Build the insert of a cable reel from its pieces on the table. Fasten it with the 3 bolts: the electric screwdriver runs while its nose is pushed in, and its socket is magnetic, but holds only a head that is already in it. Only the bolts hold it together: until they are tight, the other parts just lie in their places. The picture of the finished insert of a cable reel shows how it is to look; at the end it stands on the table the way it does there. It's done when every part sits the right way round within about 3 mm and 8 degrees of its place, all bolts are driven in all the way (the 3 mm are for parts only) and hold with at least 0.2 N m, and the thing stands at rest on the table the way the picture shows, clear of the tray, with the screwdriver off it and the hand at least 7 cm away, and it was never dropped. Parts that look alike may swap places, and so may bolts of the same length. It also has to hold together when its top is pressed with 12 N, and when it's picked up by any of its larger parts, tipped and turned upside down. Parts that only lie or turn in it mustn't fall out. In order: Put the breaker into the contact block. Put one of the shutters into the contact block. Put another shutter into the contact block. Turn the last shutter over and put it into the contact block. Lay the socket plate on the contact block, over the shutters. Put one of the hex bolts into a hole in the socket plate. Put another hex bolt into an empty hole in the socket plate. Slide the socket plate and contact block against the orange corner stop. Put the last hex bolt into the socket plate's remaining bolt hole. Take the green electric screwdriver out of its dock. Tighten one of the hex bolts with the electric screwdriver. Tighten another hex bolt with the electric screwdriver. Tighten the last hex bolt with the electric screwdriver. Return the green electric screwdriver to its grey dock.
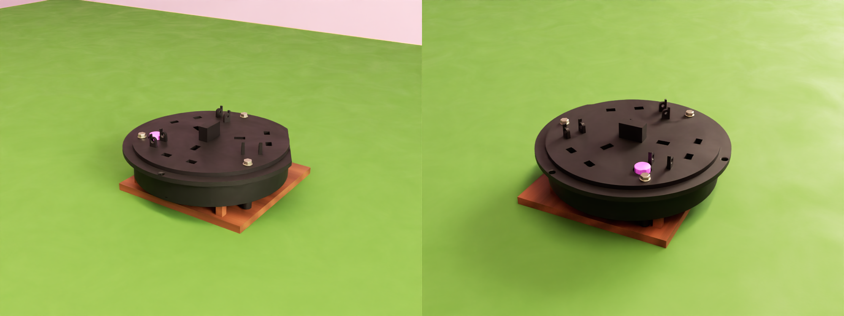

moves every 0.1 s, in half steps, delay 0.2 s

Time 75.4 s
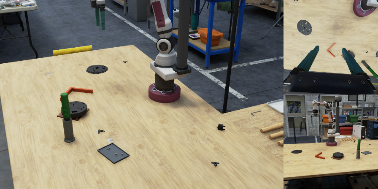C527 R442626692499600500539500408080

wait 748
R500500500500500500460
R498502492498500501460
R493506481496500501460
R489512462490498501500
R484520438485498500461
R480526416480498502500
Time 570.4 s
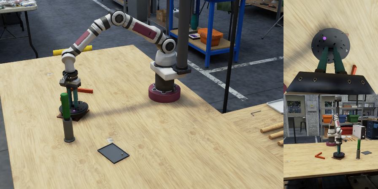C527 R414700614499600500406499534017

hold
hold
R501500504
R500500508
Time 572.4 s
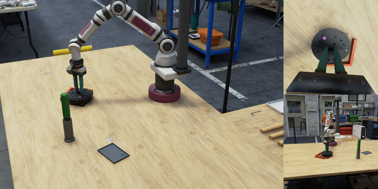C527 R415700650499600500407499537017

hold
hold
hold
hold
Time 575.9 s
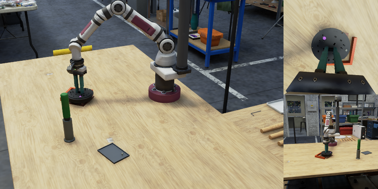C527 R415700651499600500407499538017

R492500517
R491500519
R489502520
R490502515
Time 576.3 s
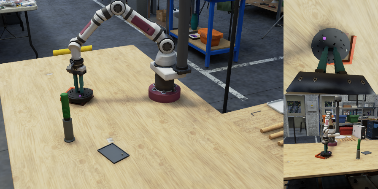C527 R415700653500600500407500538017

R495502510
R496502507
R496500507
hold
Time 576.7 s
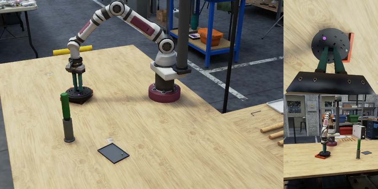C527 R413700656500600500407499538017

R497500503
R499500502
hold
hold
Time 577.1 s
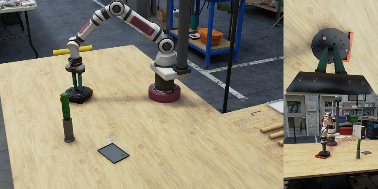C527 R412700657500600500407500537017

hold
hold
hold
R500500500502500499515
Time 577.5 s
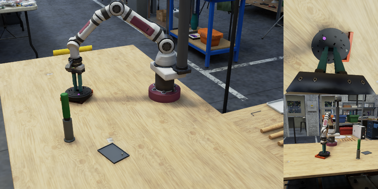C527 R412700657500600500407500537017

R500500500500500500512
hold
hold
R500500500
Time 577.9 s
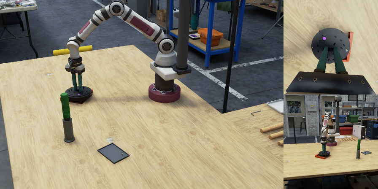C527 R412700657500600501407500537019

R500496500
R500488500
R500478500
R500470500
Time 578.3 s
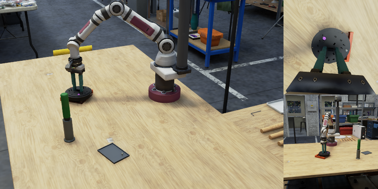C527 R412700657500600500407500537029

R500470500
R500478500
R500488500
R500494500
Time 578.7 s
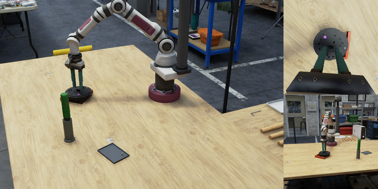C527 R412695657499600500407499537029

hold
hold
hold
hold
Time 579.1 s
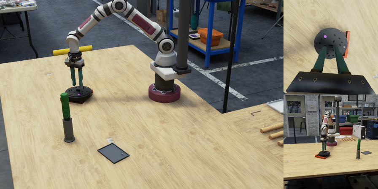C527 R412693657500600500407500537029

hold
hold
hold
hold
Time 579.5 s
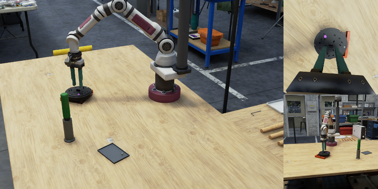C527 R412693657500600500407500537029

hold
hold
hold
hold
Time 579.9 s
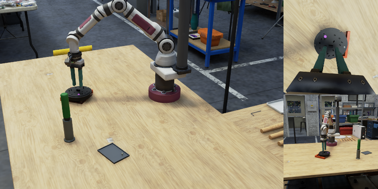C527 R412693657500600500407500537029

hold
hold
hold
hold
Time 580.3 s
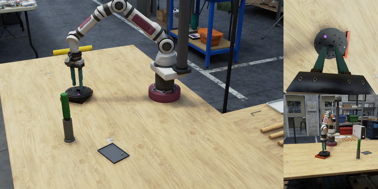C527 R412693657500600500407500537029

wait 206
R500500500500500500485
R503500497502496499500
R506498492502492499500
R510496483499484498500
R515494471499476498500
R521492463499470496500
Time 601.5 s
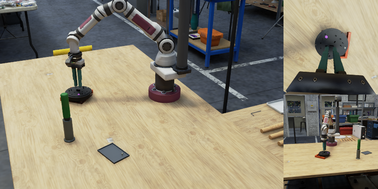C527 R413693656500600501406500534014

R523490458501464496500
R524492454501460496500
R525494451498460494500
R526496453498460494500
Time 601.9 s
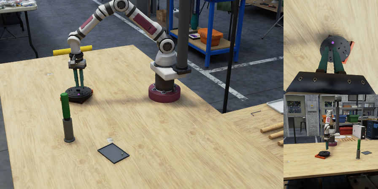C527 R417691648502600502401502511014

R524498454498460494500
R524498454499460496500
R524498454499460496500
R525496455499460496500
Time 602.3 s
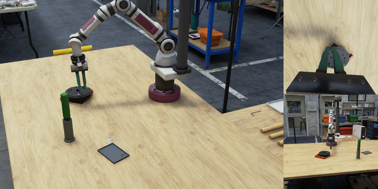C527 R422690639505600502402505482014

R525498455498462494500
R525500455498462494500
R526500453498460494500
R526500453497460497500
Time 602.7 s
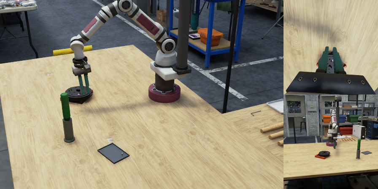C527 R427690629507600504411508455014

R526500453497460497500
R525500455497460497500
R523502456498460494500
R523502456498460494500
